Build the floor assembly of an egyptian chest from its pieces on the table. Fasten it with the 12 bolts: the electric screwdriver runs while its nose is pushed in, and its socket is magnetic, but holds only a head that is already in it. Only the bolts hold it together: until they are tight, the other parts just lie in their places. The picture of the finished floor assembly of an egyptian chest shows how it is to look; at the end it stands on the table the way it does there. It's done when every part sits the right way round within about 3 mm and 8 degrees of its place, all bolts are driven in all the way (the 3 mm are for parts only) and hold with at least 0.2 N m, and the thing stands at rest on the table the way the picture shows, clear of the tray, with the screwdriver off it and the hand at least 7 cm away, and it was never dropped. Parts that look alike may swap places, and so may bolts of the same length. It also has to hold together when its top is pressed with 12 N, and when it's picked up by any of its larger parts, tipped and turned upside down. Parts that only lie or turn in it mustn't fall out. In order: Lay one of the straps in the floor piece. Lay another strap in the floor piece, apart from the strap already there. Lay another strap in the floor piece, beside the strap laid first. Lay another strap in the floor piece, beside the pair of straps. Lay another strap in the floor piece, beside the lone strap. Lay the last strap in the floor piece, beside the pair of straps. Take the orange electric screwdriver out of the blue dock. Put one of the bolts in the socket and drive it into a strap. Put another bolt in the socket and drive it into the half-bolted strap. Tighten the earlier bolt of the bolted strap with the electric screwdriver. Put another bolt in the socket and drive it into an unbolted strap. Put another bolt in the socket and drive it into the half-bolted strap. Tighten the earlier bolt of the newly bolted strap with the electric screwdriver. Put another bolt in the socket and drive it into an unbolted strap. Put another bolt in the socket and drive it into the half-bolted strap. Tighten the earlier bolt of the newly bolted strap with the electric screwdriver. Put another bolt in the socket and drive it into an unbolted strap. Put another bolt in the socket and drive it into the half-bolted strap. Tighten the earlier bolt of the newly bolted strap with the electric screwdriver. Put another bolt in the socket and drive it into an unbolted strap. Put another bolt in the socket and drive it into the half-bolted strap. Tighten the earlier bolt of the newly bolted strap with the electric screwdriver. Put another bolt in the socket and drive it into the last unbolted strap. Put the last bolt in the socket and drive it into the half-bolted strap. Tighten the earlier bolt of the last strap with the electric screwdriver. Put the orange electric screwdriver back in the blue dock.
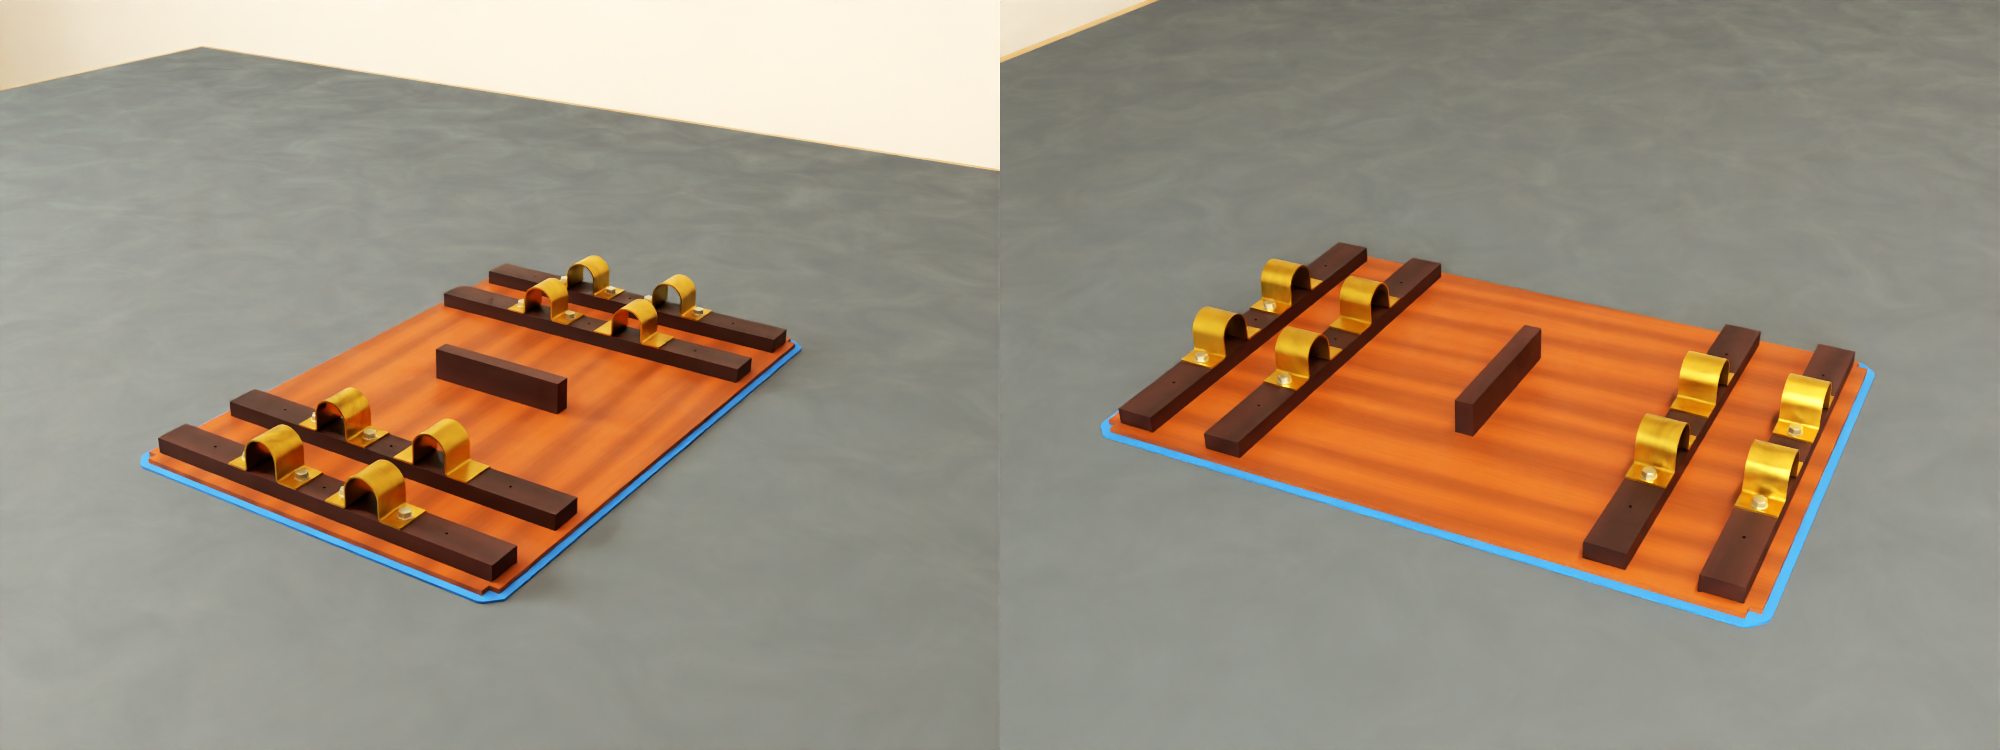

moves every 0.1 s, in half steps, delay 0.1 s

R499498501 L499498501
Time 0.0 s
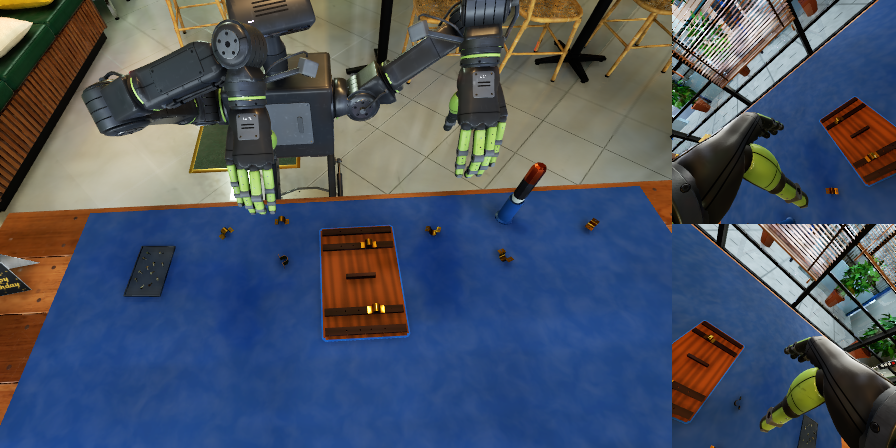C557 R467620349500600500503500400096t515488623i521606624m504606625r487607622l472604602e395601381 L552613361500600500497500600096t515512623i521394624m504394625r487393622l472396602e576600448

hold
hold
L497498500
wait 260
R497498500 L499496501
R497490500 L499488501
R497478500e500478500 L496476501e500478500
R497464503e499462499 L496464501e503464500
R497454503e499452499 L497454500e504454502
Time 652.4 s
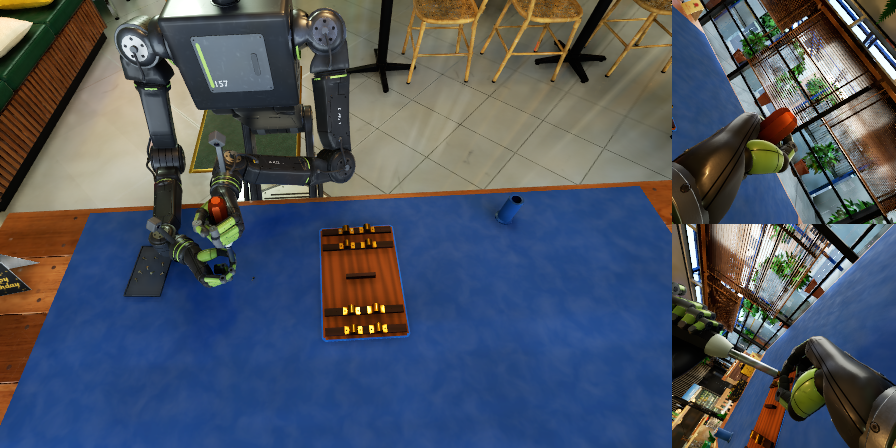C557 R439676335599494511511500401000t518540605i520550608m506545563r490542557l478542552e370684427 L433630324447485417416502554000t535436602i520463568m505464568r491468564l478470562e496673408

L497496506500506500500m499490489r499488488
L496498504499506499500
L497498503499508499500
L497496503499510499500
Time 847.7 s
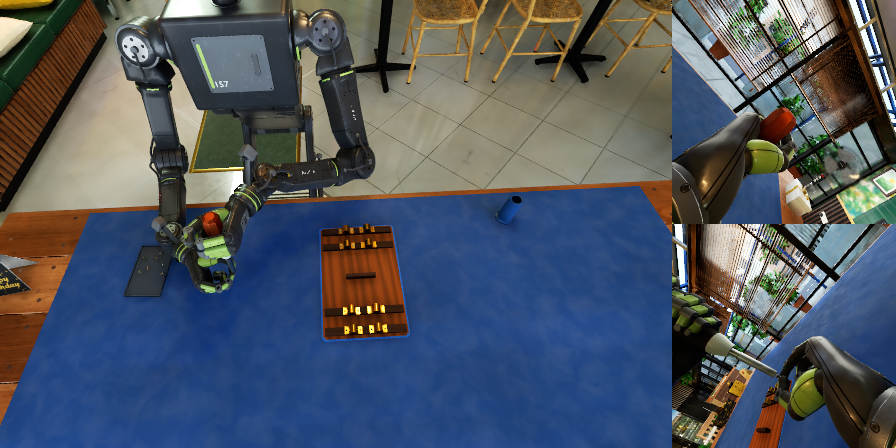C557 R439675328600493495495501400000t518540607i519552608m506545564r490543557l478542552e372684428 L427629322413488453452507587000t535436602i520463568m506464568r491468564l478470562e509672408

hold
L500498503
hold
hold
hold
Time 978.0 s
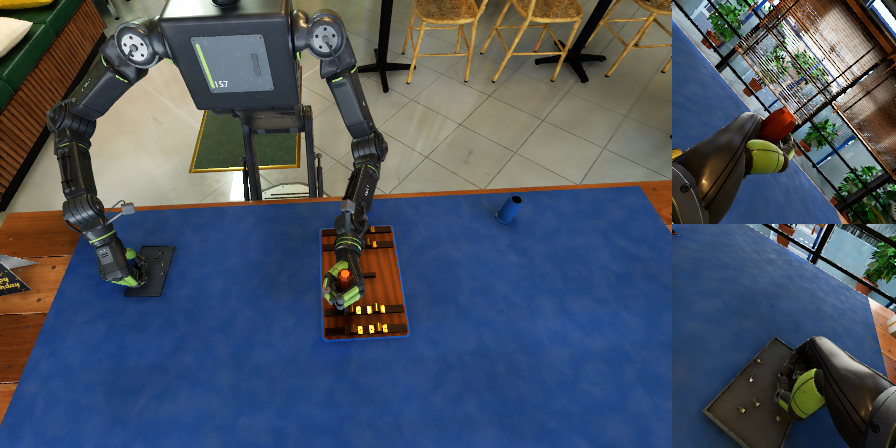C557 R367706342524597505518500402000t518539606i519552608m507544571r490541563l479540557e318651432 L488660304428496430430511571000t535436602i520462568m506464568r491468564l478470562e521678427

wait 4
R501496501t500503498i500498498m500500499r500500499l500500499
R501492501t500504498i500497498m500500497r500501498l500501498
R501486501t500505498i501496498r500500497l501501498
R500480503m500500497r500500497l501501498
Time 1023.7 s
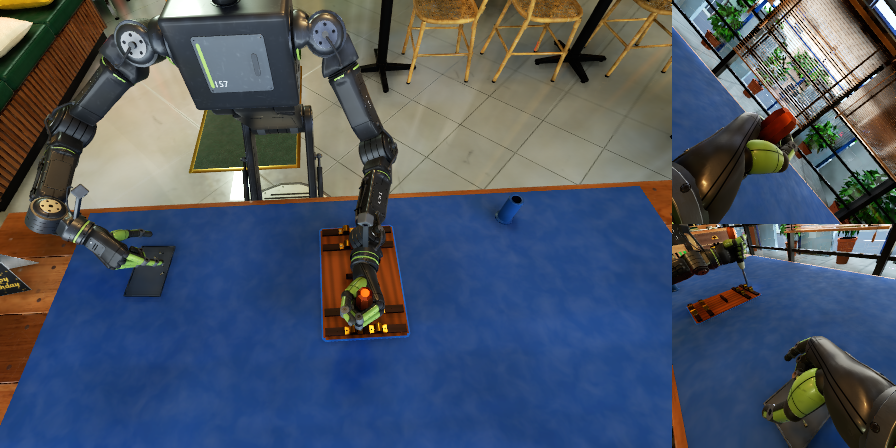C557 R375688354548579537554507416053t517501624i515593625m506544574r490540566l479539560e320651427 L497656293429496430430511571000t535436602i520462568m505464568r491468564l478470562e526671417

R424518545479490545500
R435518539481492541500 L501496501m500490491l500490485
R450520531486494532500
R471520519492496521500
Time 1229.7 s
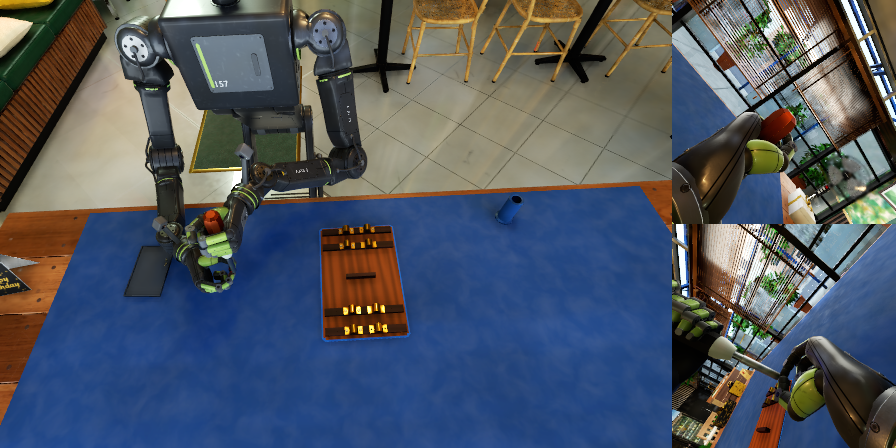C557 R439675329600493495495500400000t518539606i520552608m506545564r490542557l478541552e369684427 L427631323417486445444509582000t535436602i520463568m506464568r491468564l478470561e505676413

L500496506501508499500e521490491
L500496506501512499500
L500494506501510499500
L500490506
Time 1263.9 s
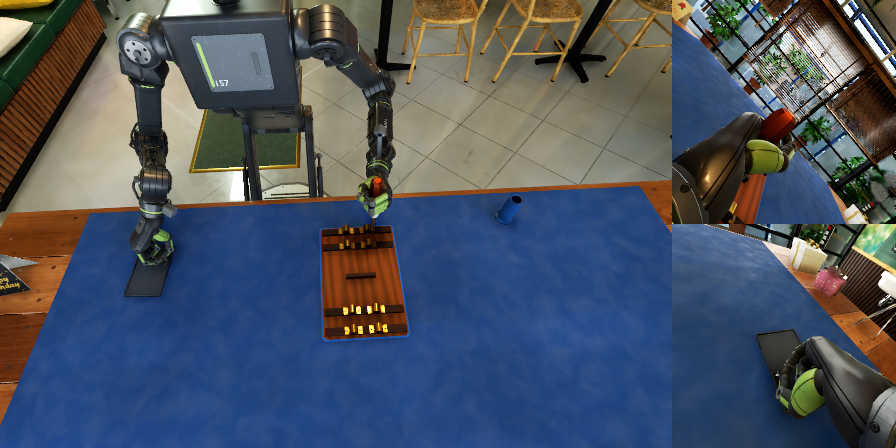C557 R379703353518597482428500431000t518543606i519552607m507545562r490543556l478542551e353683442 L508662363425496434434513574000t535436602i520463568m506464568r491468563l479470561e531670487

L500506497
L501506499
Li501490490
L501508499
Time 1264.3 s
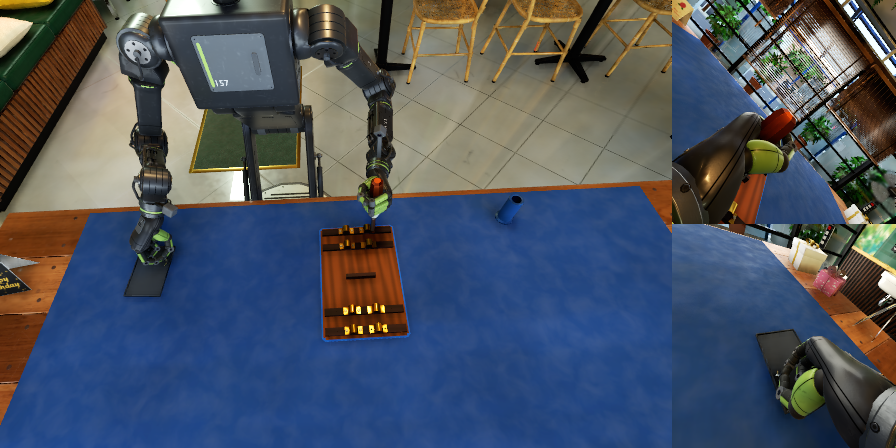C557 R379703353518597482428500431000t518543606i519552607m507545562r490543556l478542551e353683442 L508663363425496434434512574000t535436602i519462568m506464568r491468564l479470561e531670487

hold
hold
L499506499
Ll499490485
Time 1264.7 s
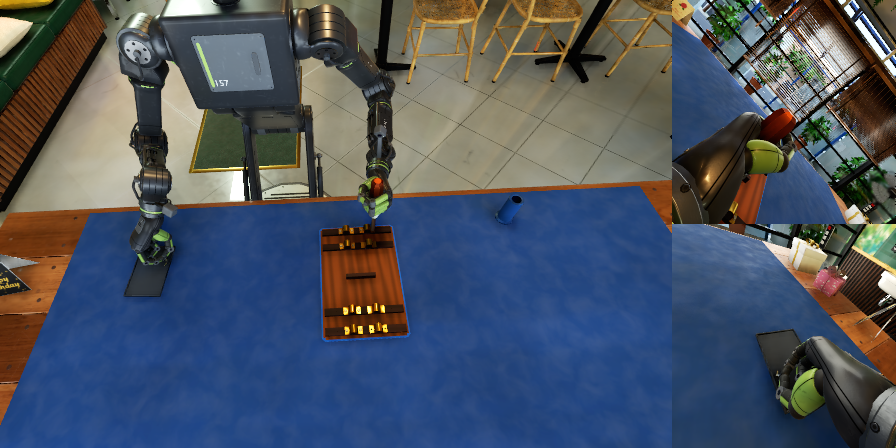C557 R379703353518597482428500431000t518543606i519552607m507545562r490543556l478542551e353683442 L508663363425496434434512574000t535436602i520462568m506464568r491468564l479469562e531671487

hold
Lm499490491
L501506499500500503500
hold
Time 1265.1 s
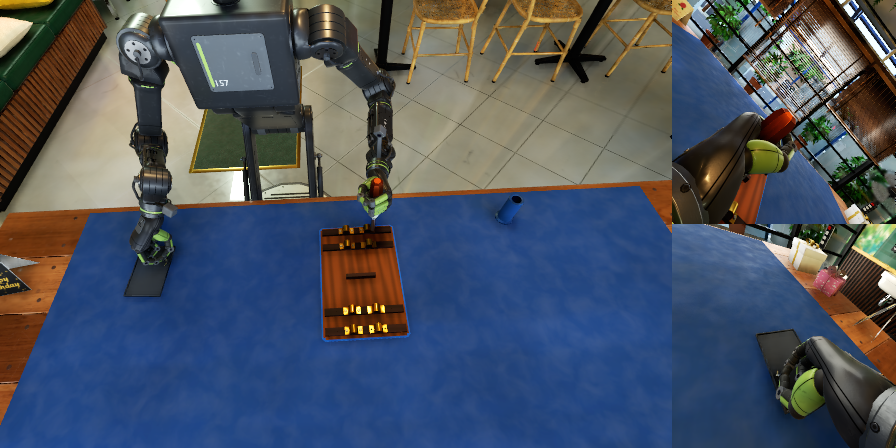C557 R379703353518597482428500431000t518543606i519552607m507545562r490543556l478542551e353683442 L508663363425496434434512574000t535436602i520462568m505464568r491468564l478469562e531670487

Lr498489489
hold
Li502491490
Lm500490491
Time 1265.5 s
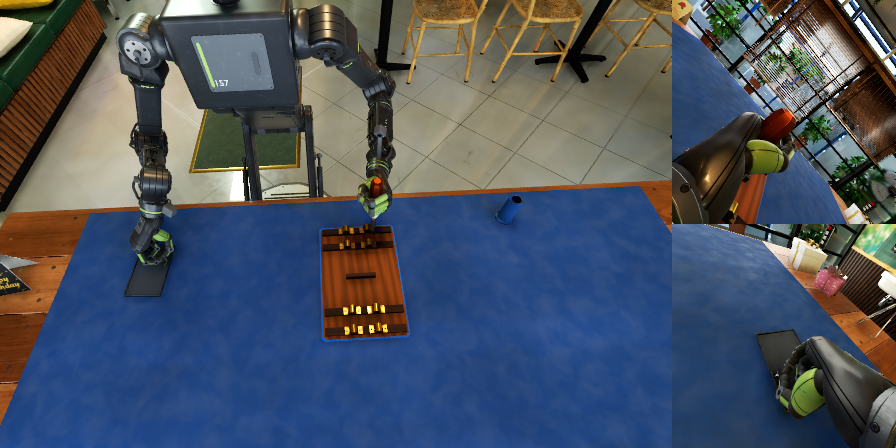C557 R379703353518597482428500431000t518543606i519552607m507545562r490543556l478542551e353683442 L508663363425496434434512574000t535436602i520462568m505464568r491468564l478469562e531670487

hold
hold
hold
Lr499489489
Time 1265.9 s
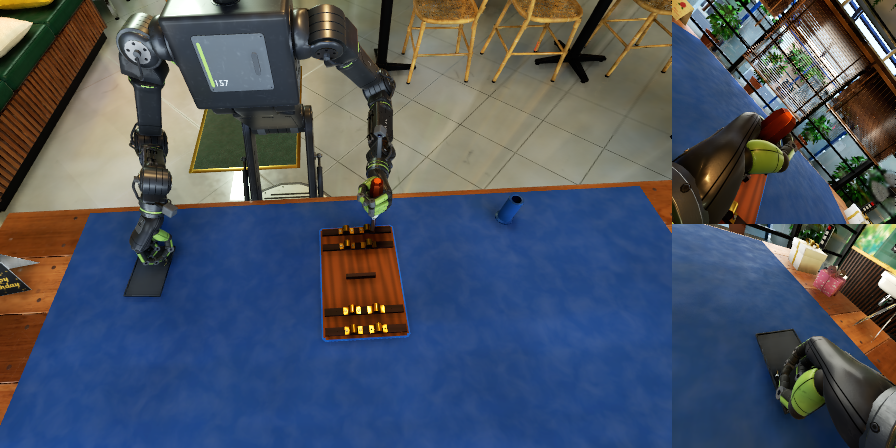C557 R379703353518597482428500431000t518543606i519552607m507545562r490543556l478542551e353683442 L508663363425496434434512574000t535436602i520462568m505464568r490468564l478469561e531670487

hold
hold
L501504499500498503500
L503502497500494503500i501491490
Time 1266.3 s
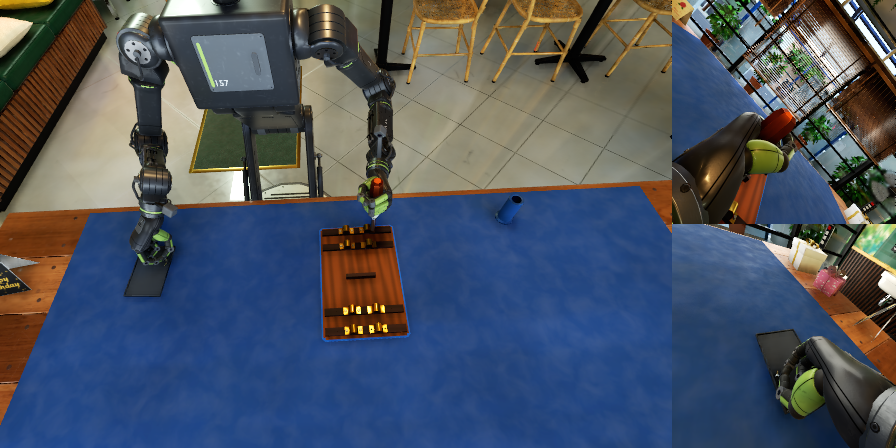C557 R379703353518597482428500431000t518543606i519552607m507545562r490543556l478542551e353683442 L508663363425496434434512574000t535436602i520462568m505464568r491468563l478469561e531670487

L504498499500492503500
L504494499499492501500
L503492500
L500488500500496500500
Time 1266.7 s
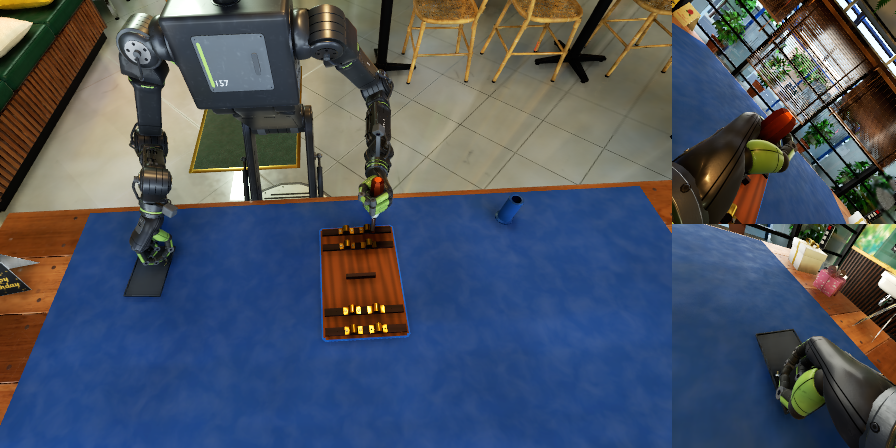C557 R379703353518597482428500431000t518543606i519552607m507545562r490543556l478542551e353683442 L509662363428495430430512571000t535436602i520463568m505464568r491468563l478469561e529672488

L500486500500498500500i500490490
L499488499r499489490l500490484
hold
L497496500
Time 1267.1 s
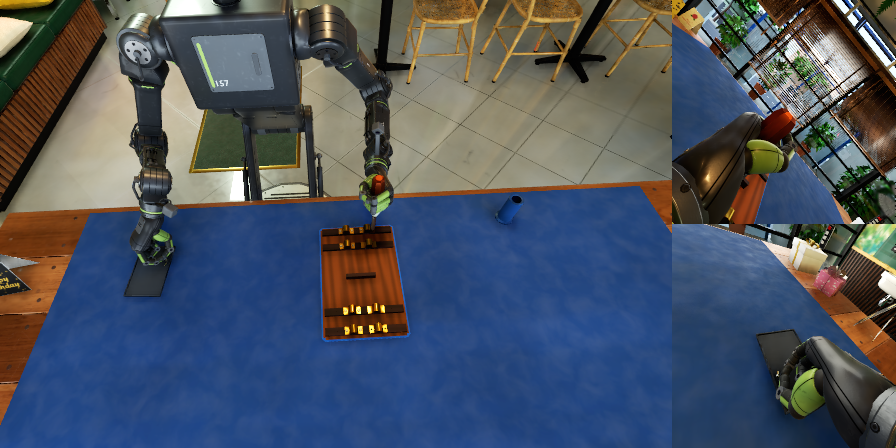C557 R379703353518597482428500431000t518543606i519552607m507545562r490543556l478542551e353683442 L509660362429495430430512570000t535436602i520462568m505464568r491468563l478470561e529671488

hold
hold
Li501490490
hold
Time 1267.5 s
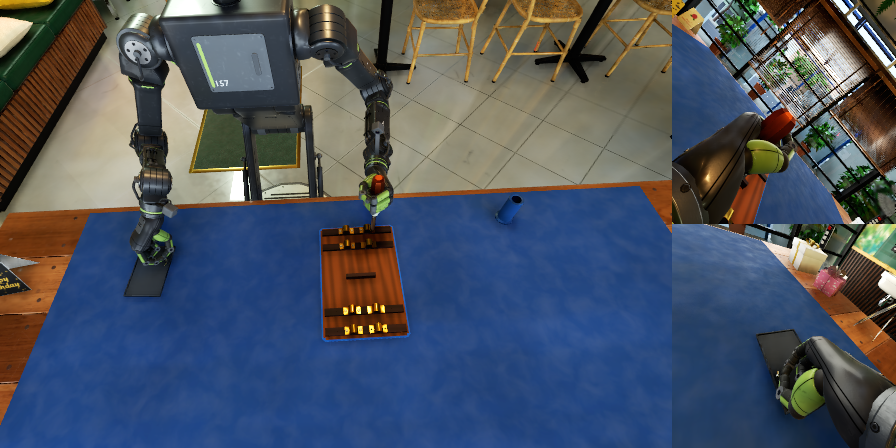C557 R379703353518597482428500431000t518543606i519552607m507545562r490543556l478542551e353683442 L509660362429495430430512570000t535436602i519463568m505464568r491468563l478470561e529671488

hold
hold
hold
Li502490490
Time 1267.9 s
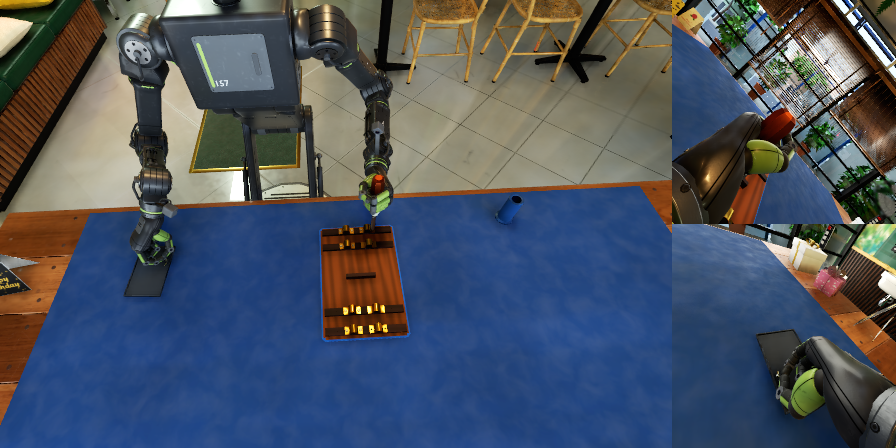C557 R379703353518597482428500431000t518543606i519552607m507545562r490543556l478542551e353683442 L509660362429495430430512570000t535436602i520463568m505464568r491468563l478470561e529671488

hold
hold
hold
hold
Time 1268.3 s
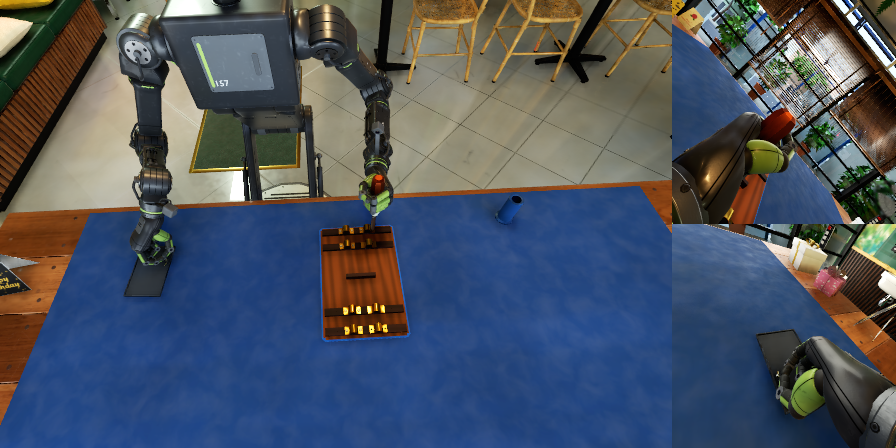C557 R379703353518597482428500431000t518543606i519552607m507545562r490543556l478542551e353683442 L509660362429495430430512570000t535436602i520463568m505464568r491468563l478470561e529671488

hold
hold
hold
hold
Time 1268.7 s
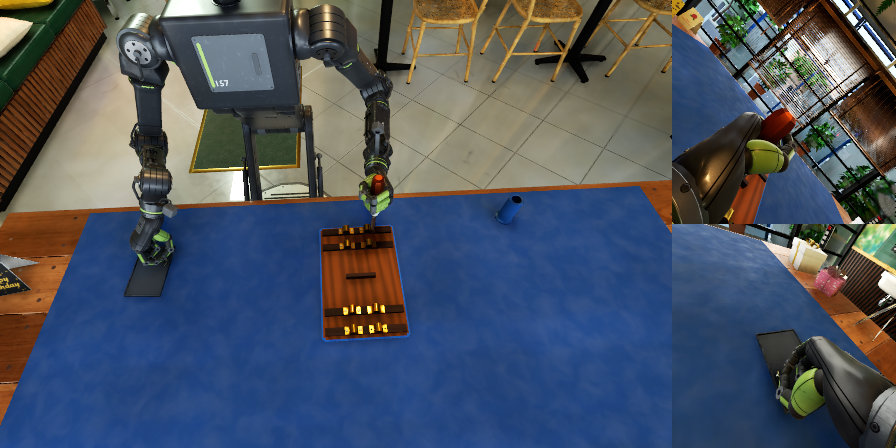C557 R379703353518597482428500431000t518543606i519552607m507545562r490543556l478542551e353683442 L509660362429495430430512570000t535436602i520463568m505464568r491468563l478470561e529671488

Lr498488490
hold
Li501490490
hold
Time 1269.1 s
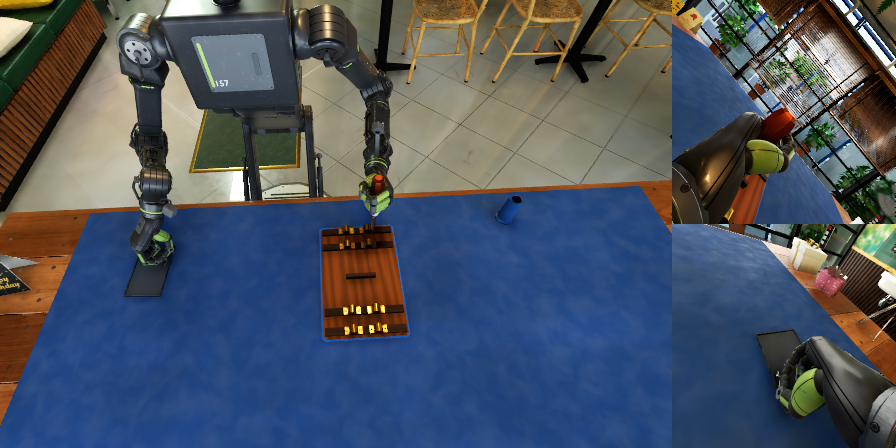C557 R379703353518597482428500431000t518543606i519552607m507545562r490543556l478542551e353683442 L509660362429495430430512570000t535436602i520463568m505464568r491468563l478470561e529671488

hold
Ll500490485
Lm500490491
Lr499488490
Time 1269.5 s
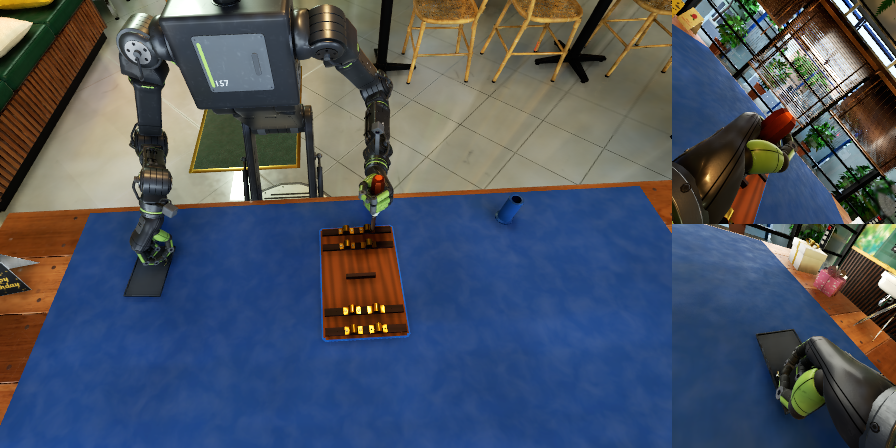C557 R379703353518597482428500431000t518543606i519552607m507545562r490543556l478542551e353683442 L509660362429495430430512570000t535436602i520463568m505464568r491468564l478470561e529671488

hold
hold
hold
hold
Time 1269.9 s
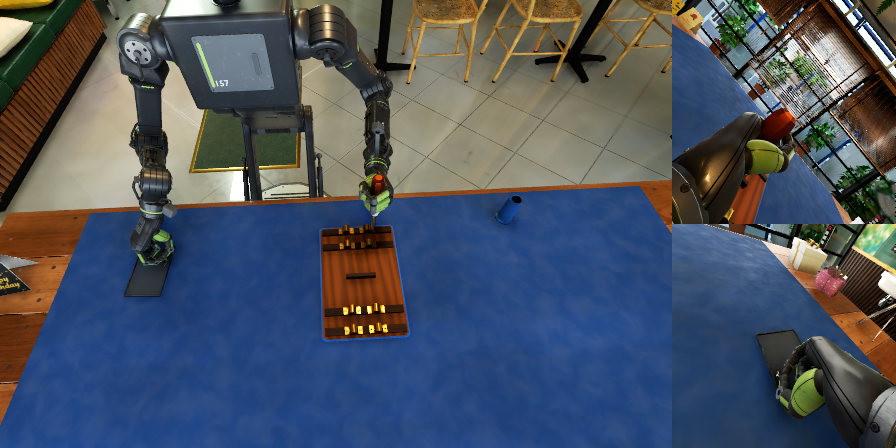C557 R379703353518597482428500431000t518543606i519552607m507545562r490543556l478542551e353683442 L509660362429495430430512570000t535436602i520463568m506464568r491468564l478470561e529671488

hold
hold
hold
hold
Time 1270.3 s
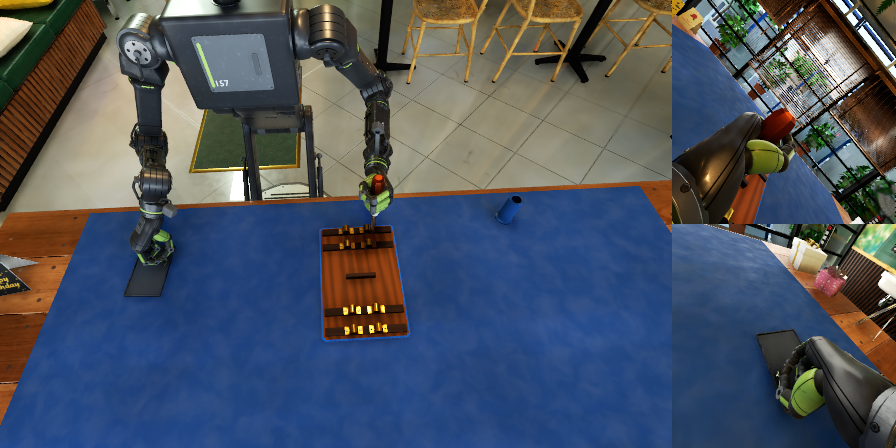C557 R379703353518597482428500431000t518543606i519552607m507545562r490543556l478542551e353683442 L509660362429495430430512570000t535436602i520463568m506464568r491468564l478470561e529671488

hold
hold
hold
hold
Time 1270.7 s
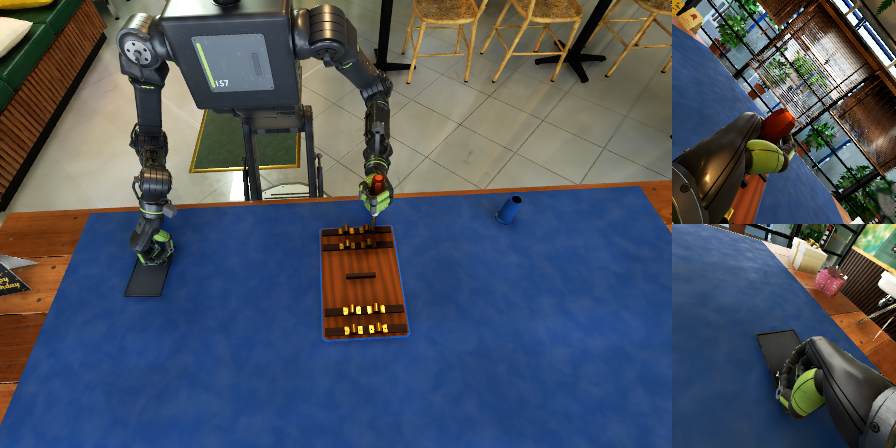C557 R379703353518597482428500431000t518543606i519552607m507545562r490543556l478542551e353683442 L509660362429495430430512570000t535436602i520463568m506464568r491468564l478470561e529671488

hold
hold
hold
hold
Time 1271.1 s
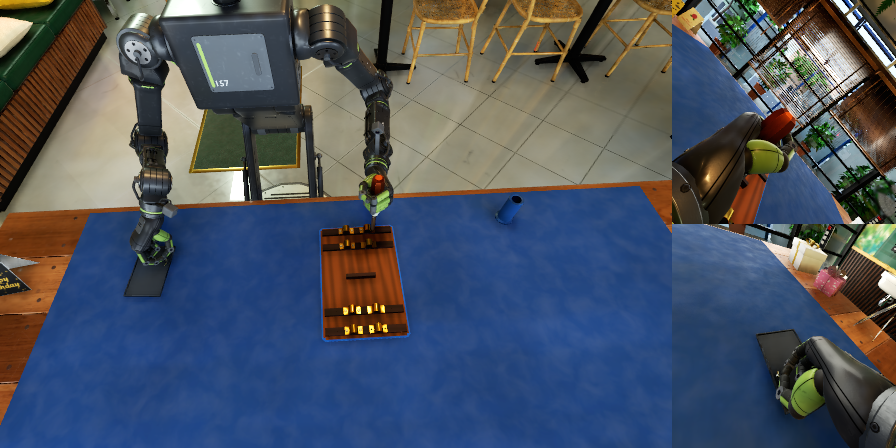C557 R379703353518597482428500431000t518543606i519552607m507545562r490543556l478542551e353683442 L509660362429495430430512570000t535436602i520463568m506464568r491468564l478470561e529671488

hold
Li500490490
hold
hold
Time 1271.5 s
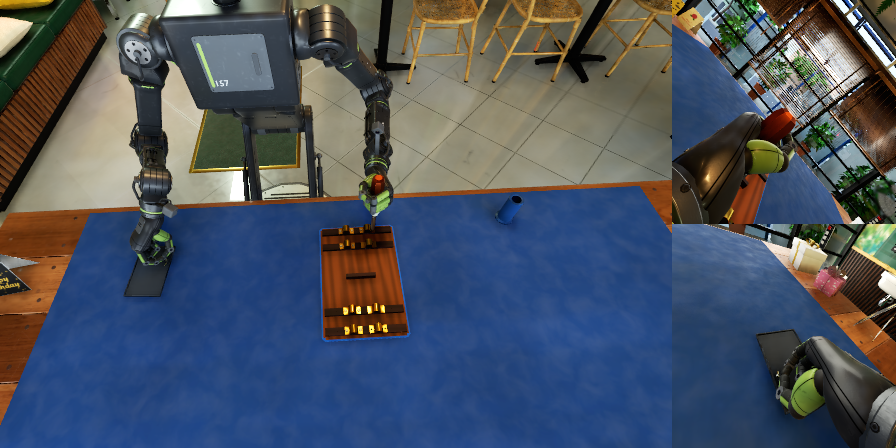C557 R379703353518597482428500431000t518543606i519552607m507545562r490543556l478542551e353683442 L509660362429495430430512570000t535436602i520463568m506464568r491468564l478470561e529671488

Li501490490
hold
hold
hold
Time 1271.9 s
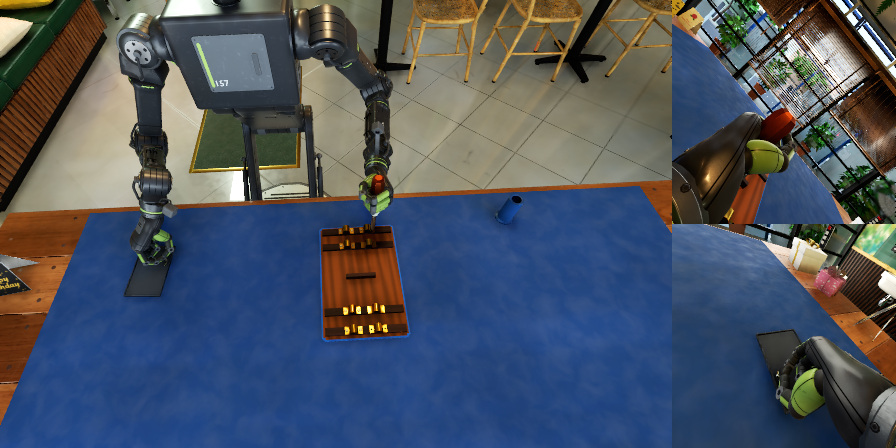C557 R379703353518597482428500431000t518543606i519552607m507545562r490543556l478542551e353683442 L509660362429495430430512570000t535436602i520462568m506464568r491468564l478470561e529671488

hold
hold
hold
hold
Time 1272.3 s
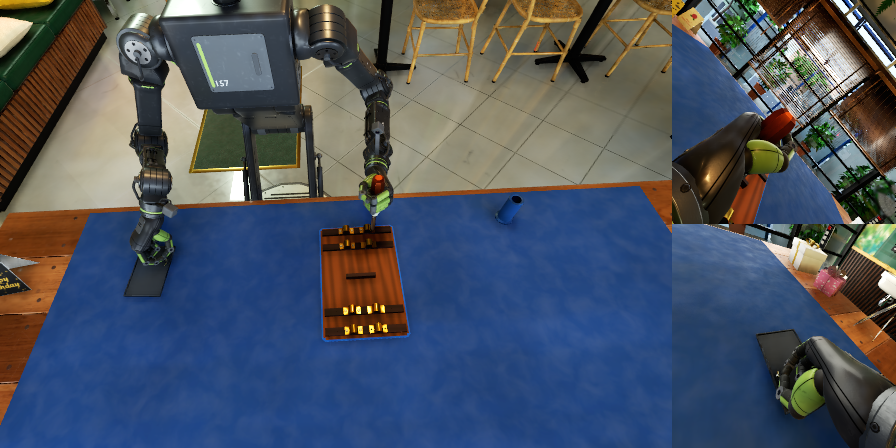C557 R379703353518597482428500431000t518543606i519552607m507545562r490543556l478542551e353683442 L509660362429495430430512570000t535436602i520462568m506464568r491468564l478470561e529671488

Li502490490
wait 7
Li501490490
hold
Lm499490491
hold
hold
hold
hold
Lm500490491
hold
hold
hold
hold
hold
hold
Ll500489486
hold
hold
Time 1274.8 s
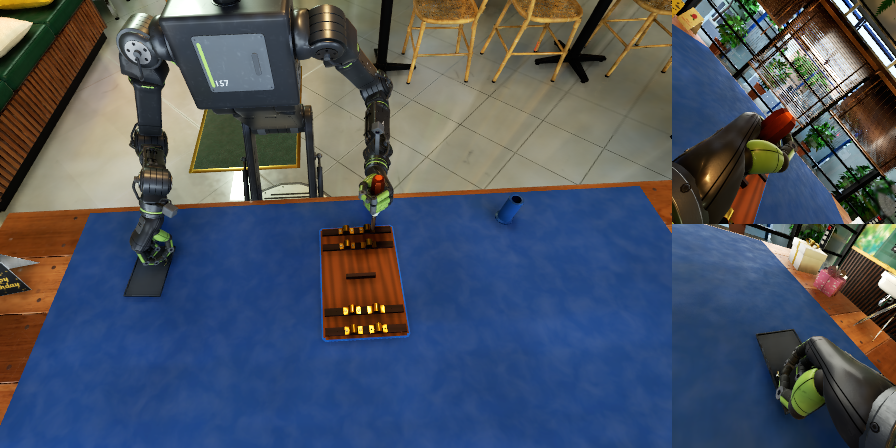C557 R379703353518597482428500431000t518543606i519552607m507545562r490543556l478542551e353683442 L509660362429495430430512570000t535436602i520462568m505464568r491468564l478469562e529671488

Lr498489490l500490485
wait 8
Ll499490485
hold
Lr499489490
hold
Li500490490
hold
hold
Li501490490m500490491
Ll500490485
hold
hold
R499500499t504521484i505481485
R500500494t503517488i504484489
R502502490t502513492i502488493r500500499l500501499 Li502490490
R503504483t502509494i502491495
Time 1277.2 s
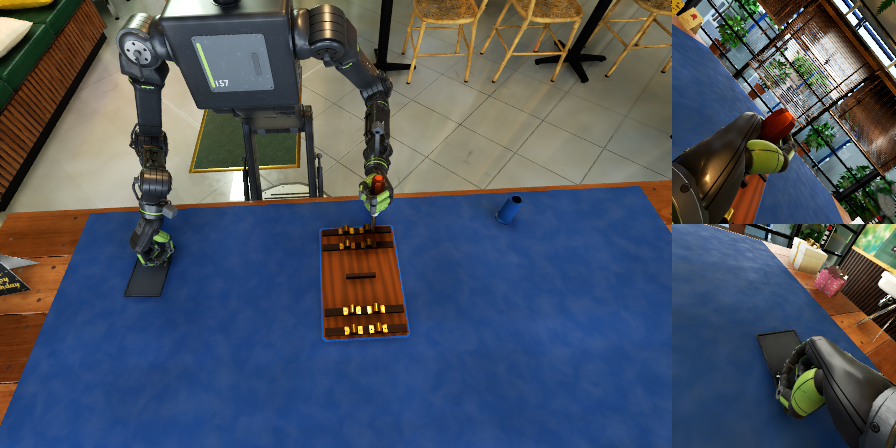C557 R379703351518597482428500431000t518542606i519552607m507545562r490543556l478542551e354683442 L509660362429495430430512570000t535436602i520462568m505464568r491468564l478469562e529671488

R503506477t501508495i501493496 Lr499489489
R502508482t501507496i501494497
R502510490501502501500t501506497i501495498r500500501l500499501
R500510497t501505497i501496498
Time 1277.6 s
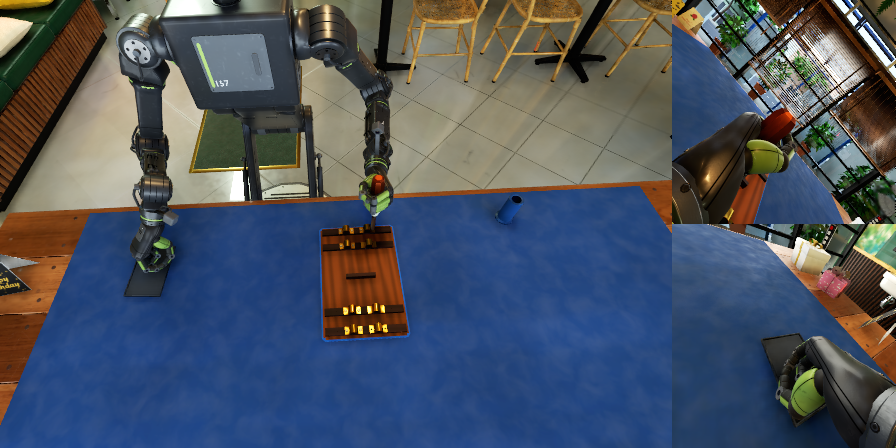C557 R379705348517597482428500431000t518542606i519552607m507545562r490543555l478542550e355683439 L509660362429495430430512570000t535436602i520462568m506464568r491468563l478469562e529671488

R496508501t501505497
R491502505t501504498 Ll500490484
R490500510i500496498m500500501
R490500512i500497498r500500501l501500501
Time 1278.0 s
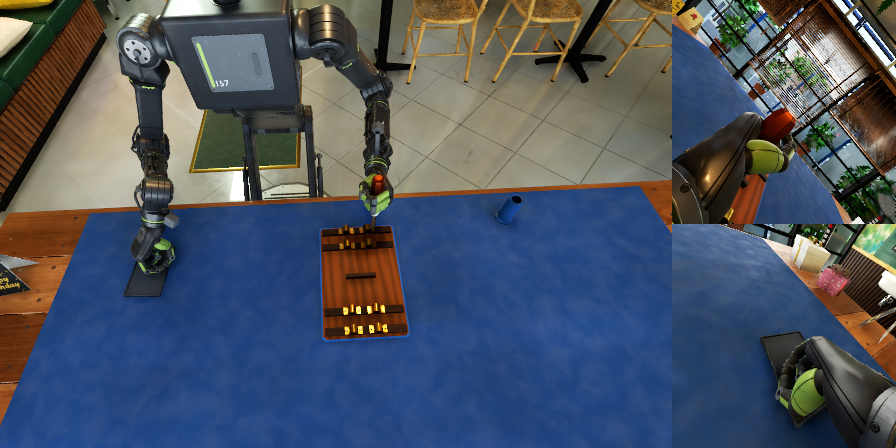C557 R379706348517597482427500432000t518542607i519552608m507545562r490543556l478542551e355683439 L509660362429495430430512570000t535436602i520463568m506464568r491468563l478470561e529671488

R488498511m500500502r500499501 Li501490490
R487498510r500499501
R488500511m500500502r500499501l501499501
R488500511t500503498
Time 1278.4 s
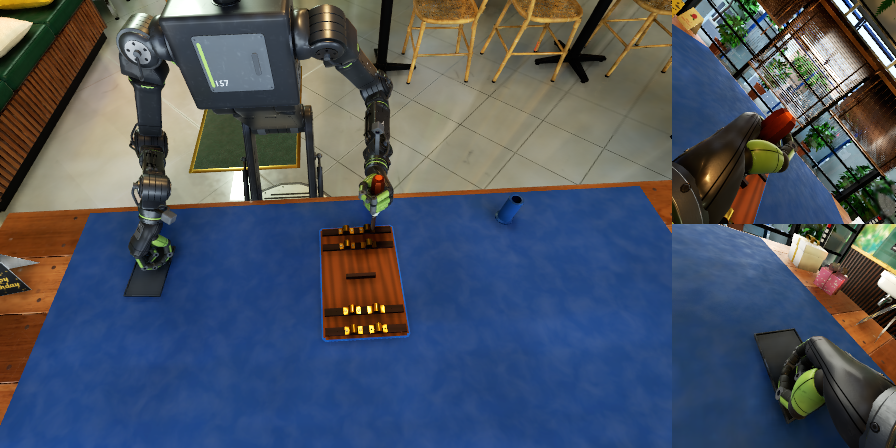C557 R376706351517597482427500431000t518542607i519552608m507545565r490542557l478541552e353682443 L509660362429495430430512570000t535436602i520463568m506464568r491468563l478470561e529671488

R488498511r500500501 Lr499488490
R490500512l500500501
R490500512
R487498512 Ll500490485
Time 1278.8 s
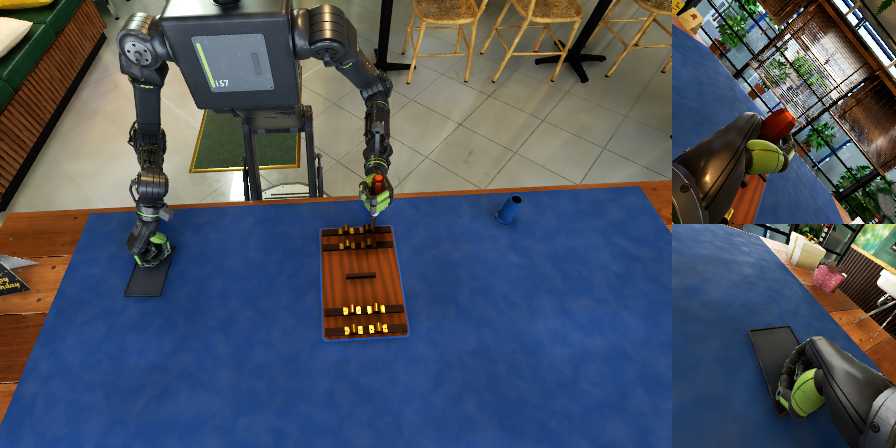C557 R374706353517597482427500431000t517542606i519552607m507545565r490542558l479541553e351682445 L509660362429495430430512570000t535436602i520463568m506464568r491468563l478470561e529671488

R486498511
R488500511
R490500510
R490500510i501497499m500499501
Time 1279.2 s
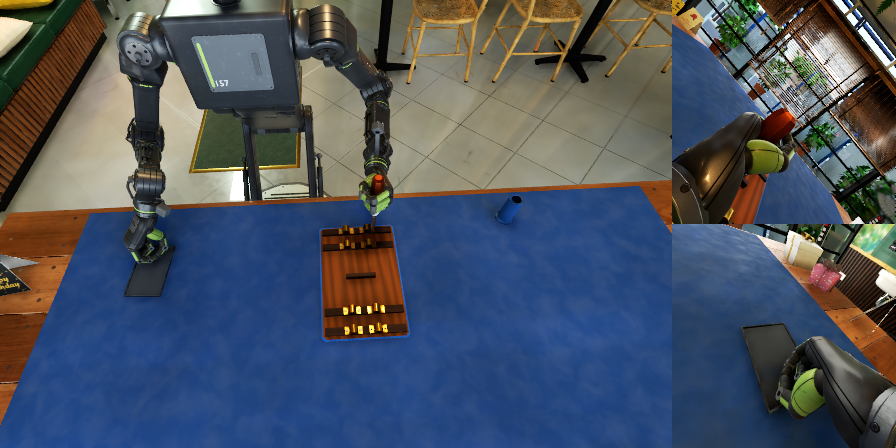C557 R372706356517597482427500431000t517542606i519552607m507545565r490542558l478541553e350681448 L509660363429495430430512570000t535436602i520463568m506464568r491468563l478470561e529671488

R490498510
R494496506t500502499i500498499m500500502r500499502l500500501
R497494503t500498500i499502500m500500505r500500503l501499504
R498488507t500494500i499506500m500499507r500500504l500499503e490496501
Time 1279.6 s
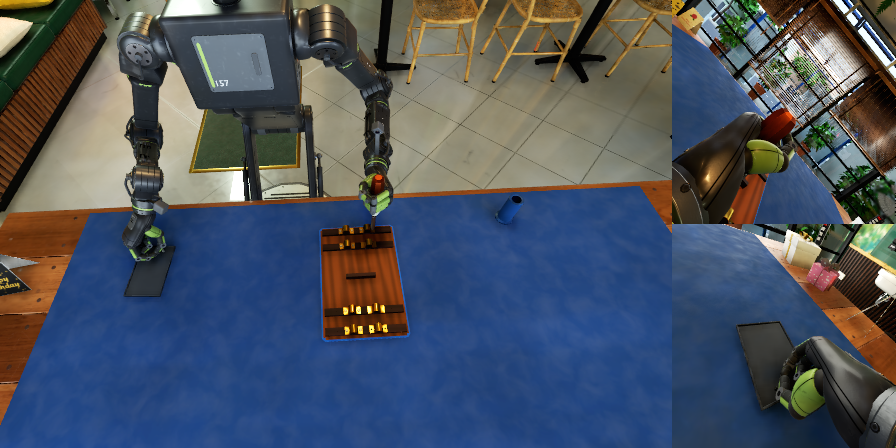C557 R370706358517597482427500431000t517541606i519553608m507544567r490541560l478541554e348681450 L509660363429495430430512570000t535436602i520463568m506464568r491468563l478470561e529671488

R500484511t500494500i499506500m500498504r500500504 Lr498489490
R500488514m499500502l500500502
R500492511m499501502r500500502
R498496507
